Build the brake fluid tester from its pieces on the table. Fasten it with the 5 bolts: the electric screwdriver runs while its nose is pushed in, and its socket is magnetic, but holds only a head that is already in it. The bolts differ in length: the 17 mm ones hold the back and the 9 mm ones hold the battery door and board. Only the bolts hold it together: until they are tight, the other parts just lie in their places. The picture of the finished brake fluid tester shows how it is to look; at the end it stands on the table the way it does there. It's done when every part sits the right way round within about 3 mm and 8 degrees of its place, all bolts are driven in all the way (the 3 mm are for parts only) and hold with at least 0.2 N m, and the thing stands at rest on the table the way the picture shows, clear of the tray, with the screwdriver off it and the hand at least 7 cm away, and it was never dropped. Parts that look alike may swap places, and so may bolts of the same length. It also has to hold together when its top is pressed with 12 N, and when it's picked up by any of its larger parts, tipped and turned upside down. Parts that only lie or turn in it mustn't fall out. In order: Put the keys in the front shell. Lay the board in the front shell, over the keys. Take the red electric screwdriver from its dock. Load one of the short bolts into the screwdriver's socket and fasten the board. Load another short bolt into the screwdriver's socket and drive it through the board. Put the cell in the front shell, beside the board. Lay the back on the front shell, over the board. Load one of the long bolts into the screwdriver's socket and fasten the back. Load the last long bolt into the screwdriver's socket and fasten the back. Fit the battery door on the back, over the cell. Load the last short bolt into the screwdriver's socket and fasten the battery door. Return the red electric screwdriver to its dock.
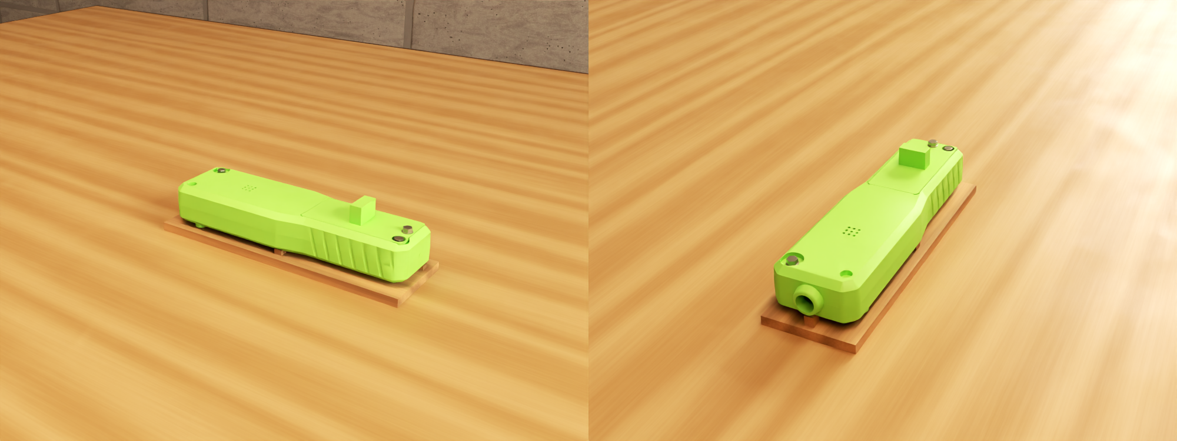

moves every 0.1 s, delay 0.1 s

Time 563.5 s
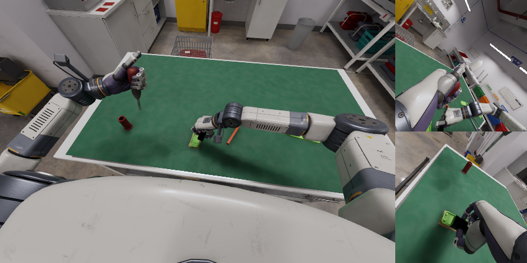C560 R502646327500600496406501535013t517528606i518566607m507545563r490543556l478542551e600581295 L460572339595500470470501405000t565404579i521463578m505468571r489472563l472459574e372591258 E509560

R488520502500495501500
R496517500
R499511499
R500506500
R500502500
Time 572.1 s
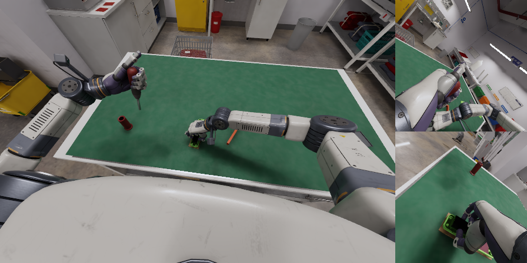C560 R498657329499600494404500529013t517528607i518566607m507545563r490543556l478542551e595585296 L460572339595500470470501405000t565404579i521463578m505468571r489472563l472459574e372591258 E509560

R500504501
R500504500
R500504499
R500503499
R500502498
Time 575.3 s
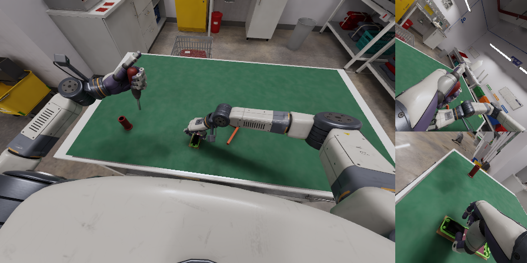C560 R497650329498600494404500529022t516521607i517572607m507544574r490541566l479539560e596582297 L460572339595500470470501405000t565404579i521463578m505468571r489472563l472459574e372591258 E509560

hold
R500498500
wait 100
Ri500500501
Rt501498505i500504507m499500505
Rt502489514i501515515m498506525
Rt500477517i502526515m498531545
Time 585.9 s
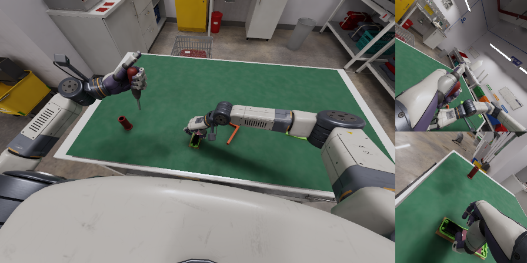C560 R497649329498600494404500529025t517520610i517576613m506543578r490541566l479539560e596581297 L460572339595500470470501405000t565404579i521463578m505468571r489472563l472459574e372591258 E509560

Rt499472510i506523509m499555542
Rt500480502i506515501m499546522
Rt498491499i505506499m503531504
Rt498496499i502503499m502514499
hold
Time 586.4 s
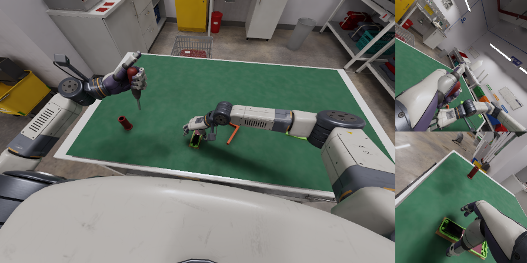C560 R497649329498600494404500529096t516489624i524605624m505601626r490541566l479539560e596581297 L460572339595500470470501405000t565404579i521463578m505468571r489472563l472459574e372591258 E509560

hold
hold
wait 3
R500496500
R500489500
R503481500t500511501i500484501m500487500
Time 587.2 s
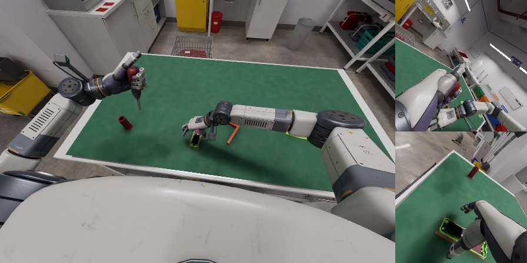C560 R497647329498600494404500529096t515488623i524606624m506606625r490541566l479539560e597580297 L460572339595500470470501405000t565404579i521463578m505468571r489472563l472459574e372591258 E509560

R507475500500502500500e510484501
R517478501500506500500t500514500i500487500m500488500
R530487501500510500500t500505500
R541496501500513500500t500506500m500495500
R547501501500514500500t500506500i500497500m500497500
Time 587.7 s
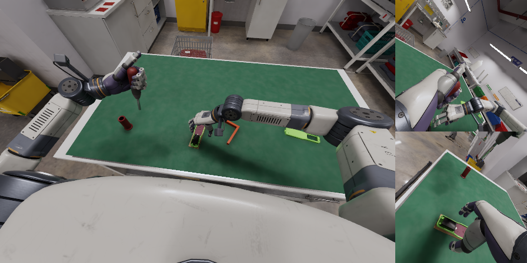C560 R506638329498600495408500539072t515503624i524588625m506591625r490541566l479539560e604575295 L460572339595500470470501405000t565404579i521463578m505468571r489472563l472459574e372591258 E509560

R549503503501515500500t500511500i500494500m500496500r500500498l500500498
R549503504501515499500t500501500i500500501m500499500r500499500l501500500
R549504504500516499500i500502500l500500501e528493470
R547505504500516499500r500500501l500500501
R548505504500515499500t500498500
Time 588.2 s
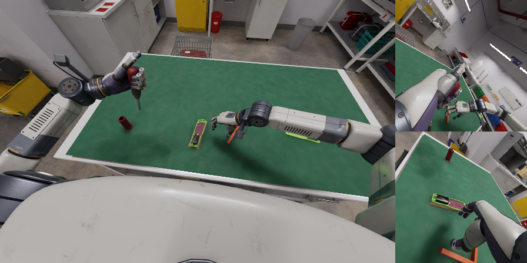C560 R534641331497600496424500565065t515507624i524587625m506587625r490540566l479539560e623573276 L460572339595500470470501405000t565404579i521463578m505468571r489472563l472459574e372591258 E509560

R549505503500515499500
R549503503501515500500
R548501503501516500500
R547501502500516499500
R548500503500516499500 Lm500499495
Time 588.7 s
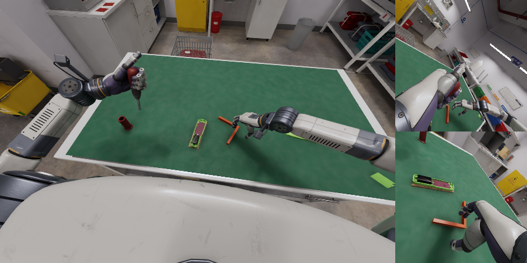C560 R556642333497600498442500582065t515507624i524587625m506587625r490540566l479539560e632571263 L460572339595500470470501405000t565404579i521463578m505468571r489472563l472459574e372591258 E509560

R548501503500515499500
R549501503500515499500e510489478
R548502503500515499500
R548503503501516499500
R548505503500516499500
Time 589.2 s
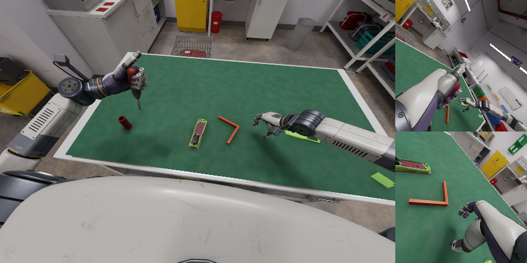C560 R584642335497600499470500595065t515507624i524587625m506588625r490540566l479539560e638565248 L460572339595500470470501405000t565404579i521463578m505468571r489472563l472459574e372591258 E509560

R549505503500516499500
R548505503500516499500
R548504503500516499500
R546504504500515499500
R548505503500515499500
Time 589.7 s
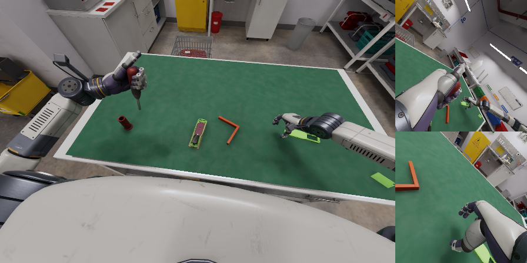C560 R607645336498600499495501600065t515507624i524587625m506588625r490540566l479539560e639564243 L460572339595500470470501405000t565404579i521463578m505468571r489472563l472459574e372591258 E509560

R547505503500515499500e501495496
R549504504500516499500
R548503504500516499500 L500500500
R545504503500515499500
R538506503500513499500
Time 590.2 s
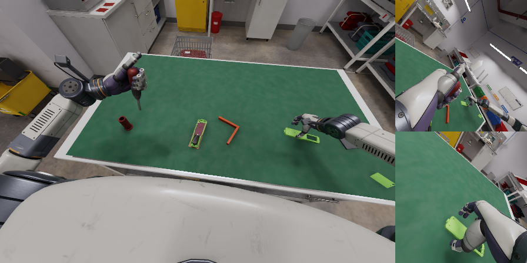C560 R634648338499600499525501597065t515507624i524587625m506588625r490540566l479539560e640563241 L460572339595500470470501405000t565404579i521463578m505468571r489472563l472459574e372591258 E509560

R529510502500510499500
R518512501500506499500
R509511500
R503508500
hold
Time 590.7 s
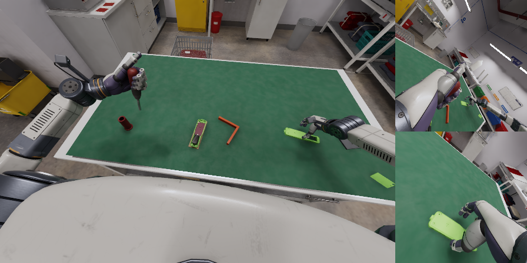C560 R643653339500600499535501594065t515507624i524587625m506588625r490540566l479539560e639566243 L460572339595500470470501405000t565404579i521463578m505468571r489472563l472459574e372591258 E509560

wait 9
R500500500
hold
hold
R500503500
R500507499
R500512499
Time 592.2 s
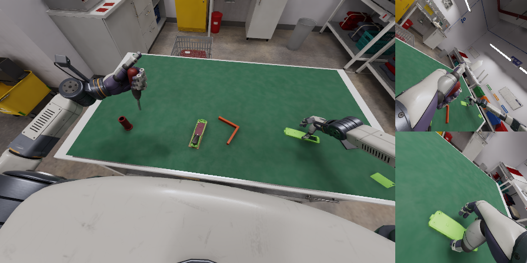C560 R643653339500600499535501594065t515507624i524587625m506588625r490540566l479539560e639566243 L460572339595500470470501405000t565404579i521463578m505468571r489472563l472459574e372591258 E509560

R501516499501500501500
R501516499
R501512499
R500507500
R500505500
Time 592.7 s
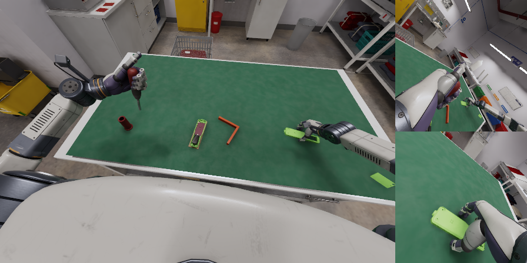C560 R643661339499600500534500594065t515507624i524587625m506588625r490540566l479539560e638569245 L460572339595500470470501405000t565404579i521463578m505468571r489472563l472459574e372591258 E509560

R500503500
hold
Rt500505500i500495500m501495500
Rt501511500i500494500m500495500r500500499l500500499
Rt501523498i499489500m500490499r500500497l500500497
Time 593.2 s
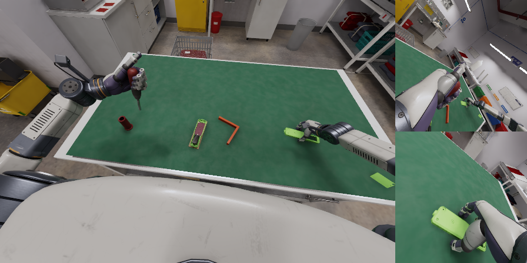C560 R643661339500600500534500594060t515509624i524583625m506584625r490540566l479539559e638570245 L460572339595500470470501405000t565404579i521463578m505468571r489472563l472459574e373591258 E509560

Rt502531495i499486499m500486498l501500497
Rt500497500i500502500m500501501r500500502l500500501
Rt500501500i500498500m500499501
Rt501513498i500492499m500494499r499500500l500500501
Rt502525494i499487498m500489497r500500497l501500497
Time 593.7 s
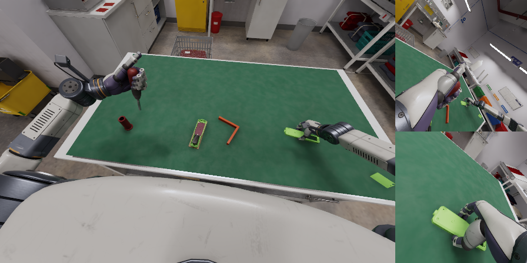C560 R643661339500600500534500594046t515517624i524578625m506579625r490540566l479539559e638570245 L460572339595500470470501405000t565404579i521463578m505468571r489472563l472459574e373591258 E509560

Rt502529493i499486498m500487497
Rt502529493i499485498m499487497r500500497
Rr500500497l500500498
Rl500500498
Rm500487497r500500497l500501498
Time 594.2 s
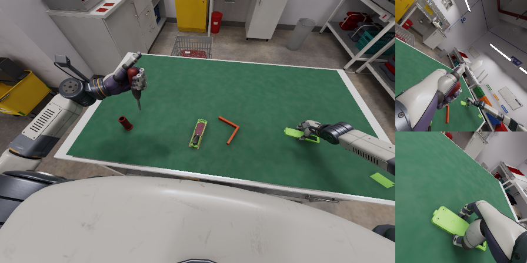C560 R643661339499600500534500594044t515519624i524577625m506578625r490540561l479539555e638570245 L460572339595500470470501405000t565404579i521463578m505468571r489472563l472459574e373591258 E509560

Rl500501498
Rr500501497l500501498
Rl500501498
hold
Rr499501499l500501499
hold
Rr500501499
Rr500502499
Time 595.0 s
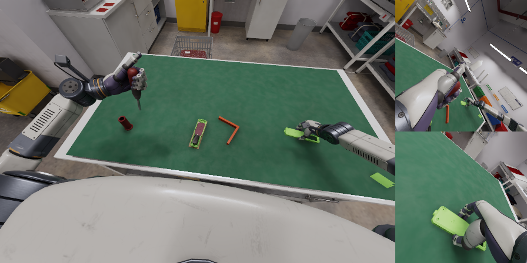C560 R643661339499600500534500594044t515519624i524577625m506578625r490543556l478542551e638570245 L460572339595500470470501405000t565404579i521463578m505468571r489472563l472459574e373591258 E509560

R501501499
R500498499
R500493499t503529492
R500486500
R500481500
R501480500
R501484500i498485497
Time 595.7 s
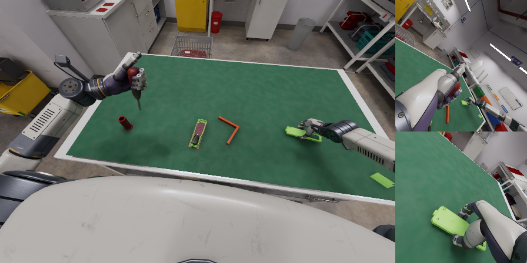C560 R643655339500600500534500594044t515519624i524578626m506578625r490543556l478542551e639566243 L460572339595500470470501405000t565404579i521463578m505468571r489472563l472459574e372591258 E509560

R500490500
hold
hold
hold
hold
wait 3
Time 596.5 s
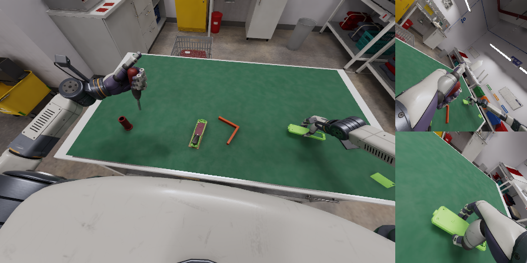C560 R643652339500600500534500594044t515519624i523578625m506578625r490543556l478542551e639565242 L460572339595500470470501405000t565404579i521463578m505468571r489472563l472459574e372591258 E509560

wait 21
Rm499486496
hold
hold
hold
Rm500487496
hold
hold
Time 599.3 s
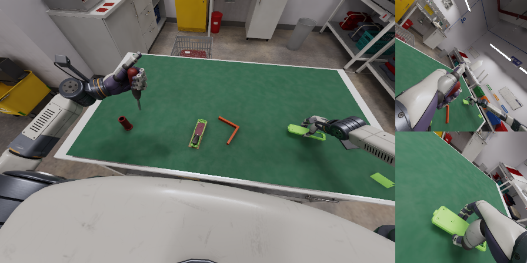C560 R643652339500600500534500594044t516519624i523578625m506578625r490543556l478542551e639565242 L460572339595500470470501405000t565404579i521463578m505468571r489472563l472459574e372591258 E509560

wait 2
R499497500500501500500
R497491499500503500500
R494483498500506500500
R489472497500510500500t502529492
R484462497500514500500
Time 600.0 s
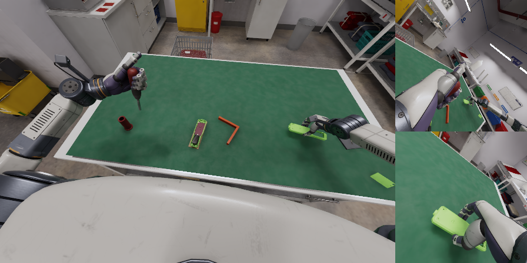C560 R641647338499600500540500592044t516519624i523578625m506578625r490543556l478542551e640563240 L460572339595500470470501405000t565404579i521463578m505468571r489472563l472459574e372591258 E509560

R483456497500516500500e503487496
R482454497500516500500
R483454498499517500500
R483458498499517500500
R483466498500517500500
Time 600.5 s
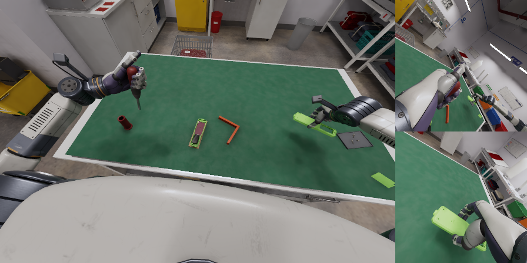C560 R633623337500600501565500576044t515519624i523578625m506578625r490543556l478542551e641557239 L460571339595500470470501405000t565404579i521463578m505468571r489472563l472459574e372591258 E509560

R482477498500517500500
R481488498499518501500
R480496498499519501500
R479500497499519500500
R479500496500519499500
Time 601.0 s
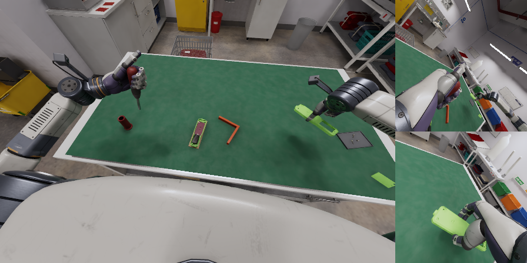C560 R623615335499600501586500551044t515519624i523578625m506578625r490543556l478542551e639560248 L460571339595500470470501405000t565404579i521463578m505468571r489472563l472459574e372591258 E509560

R479500496500519500500
R480501496499519500500t501529492
R480504497499519500500e490507526
R480510497500519500500
R480519497500519500500
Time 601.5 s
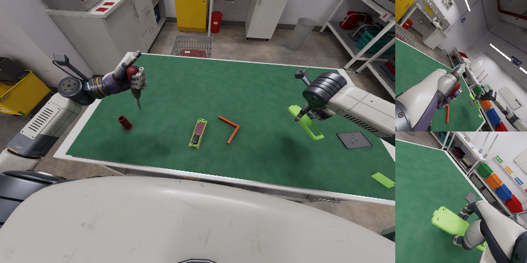C560 R612616334500600501598499519044t515519624i523577625m506578625r490543556l478542551e634564261 L460571339595500470470501405000t565404579i521463578m505468571r489472563l472459574e372591258 E509560

R480527496499519500500t503529492
R481531497500519500500
R481532497500518500500e484518520
R481531497500518500500e484511520
R483526498500515500500
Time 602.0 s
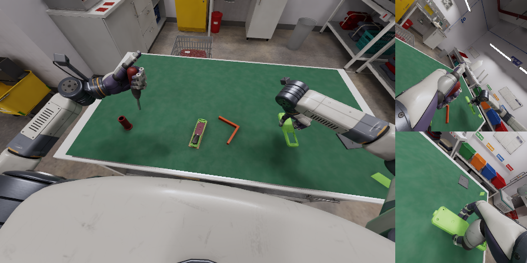C560 R603629332501600501599499489044t515519624i523577625m506578625r490543556l478542551e628573270 L460572339595500470470501405000t565404579i521463578m505468571r489472563l472459574e372591258 E509560

R488519498500511500500
R493512498500507501500
hold
R500501499500501500500
Ri499486498
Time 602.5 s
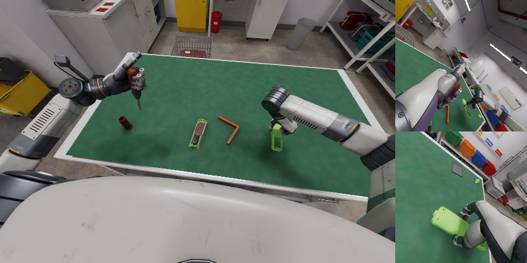C560 R598638331500600501596500471044t515519624i523577625m506578625r490543556l478542551e623578275 L460572339595500470470501405000t565404579i521463578m505468571r489472563l472459574e372591258 E509560

R500500500
hold
hold
B499505500
B499513500
B500524500
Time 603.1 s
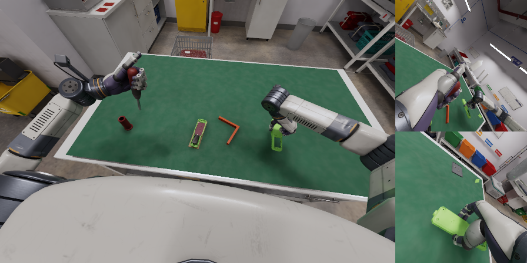C560 R597639331501600501596500471044t515519624i523578626m506578625r490543556l478542551e621578275 L460572339595500470470500405000t565404579i521463578m505468571r489472563l472459574e370591258 E509560

B500534500
B499544500
B499552500
B499558500
B499563500
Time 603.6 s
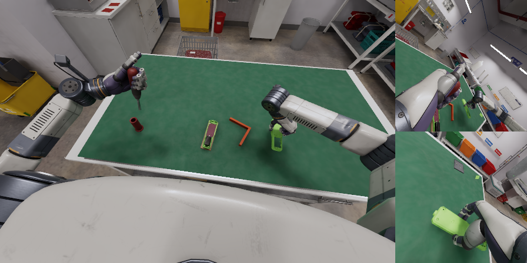C560 R597639331501600501596500471044t515519624i523578626m506578625r490543556l478542551e619578275 L460572339595500470470501405000t565404579i521463578m505468571r489472563l472459574e369591258 E509560

B499567500
B499570500
B499571500
B499568500
B499565500
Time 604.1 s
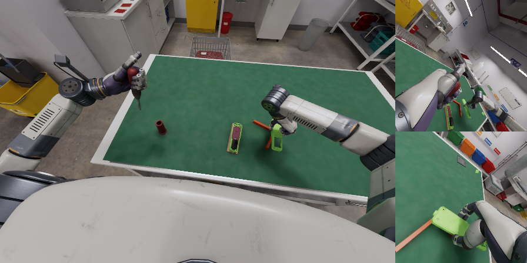C560 R598638331501600501596499471044t515519624i523578626m506578625r490543556l478542551e620578275 L460572339595500470470501405000t565404579i521463578m505468571r489472563l472459574e369591258 E509560

B499562500
B499556500
B500549500
Rt503528492 B500540500
B499530500
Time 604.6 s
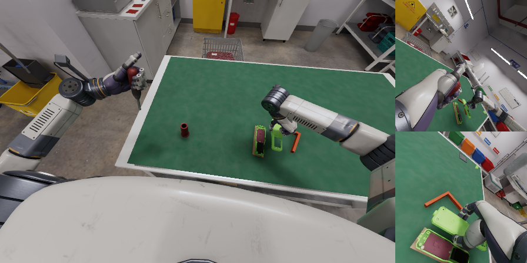C560 R598638331501600501596499471044t515519624i523578626m506578625r490543556l478542551e623578275 L460572339595500470470501405000t565404579i521463578m505468571r489472563l472459574e373591258 E509560

B499520500
B500510500
hold
hold
hold
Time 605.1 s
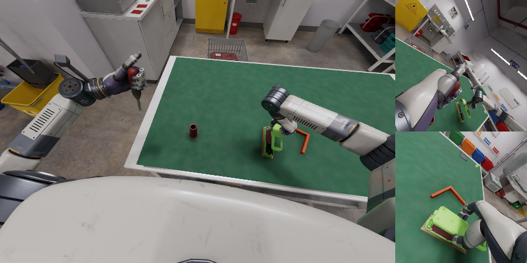C560 R598638331501600501596499471044t515519624i523578626m506578625r490543556l478542551e623578275 L460572339595500470470501405000t565404579i521463578m505468571r489472563l472459574e373591258 E509560

Rm500486496
hold
hold
hold
hold
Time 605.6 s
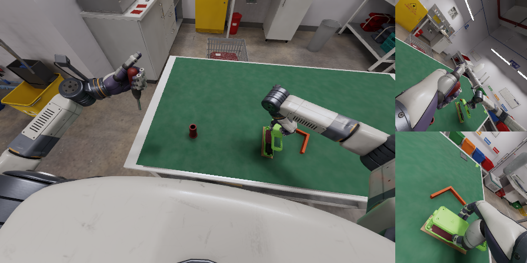C560 R598638331501600501596499471044t515519624i523578626m506578625r490543556l478542551e623578275 L460572339595500470470501405000t565404579i521463578m505468571r489472563l472459574e372591258 E509560

hold
hold
hold
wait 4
R500504500
R500510500
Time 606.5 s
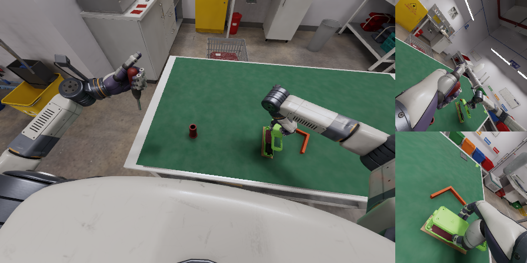C560 R598638331501600501596500471044t515519624i523578626m506578625r490543556l478542551e623578275 L460572339595500470470501405000t565404579i521463578m505468571r489472563l472459574e372591258 E509560

R500517500
R500522500
R500523500
R499521500
R499515500
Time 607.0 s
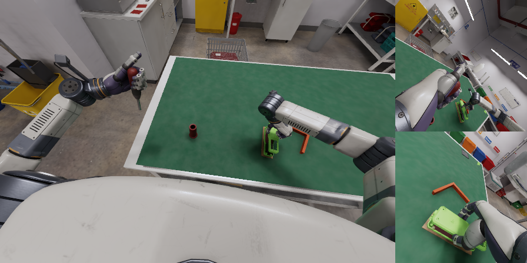C560 R598648331501600501596499471044t515519624i523578626m506578625r490543556l478542551e620582275 L460572339595500470470501405000t565404579i521463578m505468571r489472563l472459574e372591258 E509560

R500510500
R501505500
hold
hold
hold
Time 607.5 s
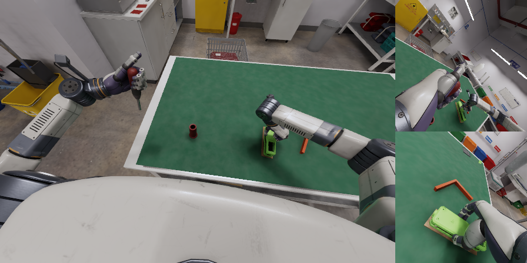C560 R598652331501600501596499471044t515519624i523578626m506578625r490543556l478542551e620584275 L460572339595500470470501405000t565404579i521463578m505468571r489472563l472459574e372591258 E509560

hold
hold
hold
hold
hold
hold
hold
hold
hold
Rt502528492
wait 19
Rt501528492
hold
hold
hold
hold
Rt502528492
hold
hold
hold
hold
hold
hold
Rt503528492
hold
hold
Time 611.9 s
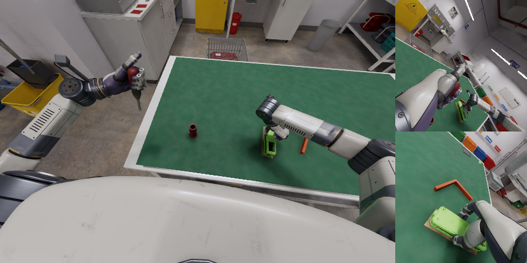C560 R598652331501600501596499471044t515519624i523578626m506578625r490543556l478542551e620584275 L460572339595500470470501405000t565404579i521463578m505468571r489472563l472459574e372591258 E509560

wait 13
Rt502528492
hold
hold
hold
hold
hold
hold
hold
hold
Ri500485498
hold
hold
hold
